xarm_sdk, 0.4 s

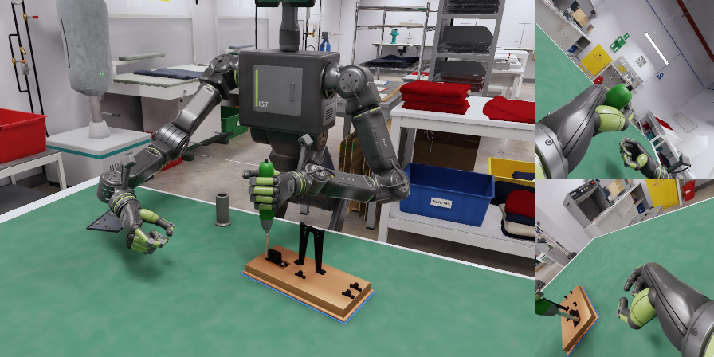R 622 -1 95, -32 86 -39, 95 32 -8, 5, tips 17 33 107, 19 61 108, 7 43 74, -10 40 66, -21 39 59. L 537 122 225, 59 -80 6, -79 -59 -15, 0, tips 35 -63 103, 20 -36 71, 6 -35 70, -9 -30 66, -21 -29 65. Base. Camera 1270 567 562, -83 -42 -36, -46 89 1
right.set_servo_cartesian([622.2, -1.3, 94.7, -168.0, -66.2, 97.5])
right.set_gripper_position(42)
right.move_thumb(17.2, 32.6, 106.7)
right.move_index(18.5, 61.2, 108.2)
right.move_middle(6.6, 43.4, 73.8)
right.move_ring(-10.1, 40.3, 65.9)
right.move_little(-21.2, 39.2, 59.5)
left.set_servo_cartesian([536.6, 121.5, 224.5, -67.5, -81.0, -165.9])
left.set_gripper_position(0)
left.move_thumb(35.5, -62.8, 103.0)
left.move_index(19.7, -35.9, 70.6)
left.move_middle(5.9, -34.8, 70.3)
left.move_ring(-8.8, -30.0, 66.2)
left.move_little(-21.4, -29.0, 64.6)
base.move(0.0, 0.0, 0.0)

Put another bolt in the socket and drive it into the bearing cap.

right.set_servo_cartesian([622.6, -1.2, 94.6, -168.1, -66.2, 97.6])
right.set_gripper_position(39)
right.move_thumb(17.6, 32.3, 106.7)
right.move_index(19.0, 61.3, 108.2)
right.move_middle(6.6, 43.3, 73.2)
right.move_ring(-10.1, 40.2, 65.7)
right.move_little(-20.7, 39.3, 58.6)
left.set_servo_cartesian([538.4, 119.7, 218.7, -68.2, -81.4, -165.2])
left.move_thumb(34.3, -65.5, 101.2)
left.move_index(21.1, -43.9, 55.6)
left.move_middle(5.8, -44.3, 54.8)
left.move_ring(-10.7, -42.9, 53.9)
left.move_little(-21.4, -38.9, 46.6)
base.move(0.0, -0.1, 0.0)
